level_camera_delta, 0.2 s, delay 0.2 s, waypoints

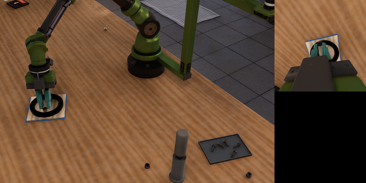R -334 746 842, 1 97 -25, -100 -1 -8, 15. Camera 802, 0 63 78, 100 0 0

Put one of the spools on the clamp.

R494509505500499500494
